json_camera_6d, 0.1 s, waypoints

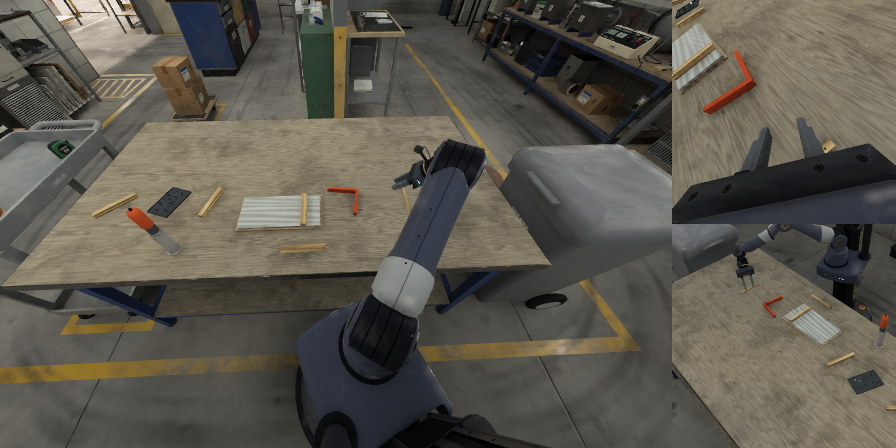R 248 -166 920, -67 25 69, 38 -69 61, 38. Base. Camera 688, 0 -60 -80
{"arm": {"position": [0.248, -0.166, 0.920], "rotation": [-0.636, -0.676, -0.373, 0.376, -0.693, 0.615], "gripper": 0.038}, "base": [0.000, 0.000, 0.000]}

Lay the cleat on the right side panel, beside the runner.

{"arm": {"position": [0.261, -0.159, 0.914], "rotation": [-0.603, -0.798, 0.018, 0.603, -0.440, 0.665], "gripper": 0.038}, "base": [0.000, -0.001, 0.000]}
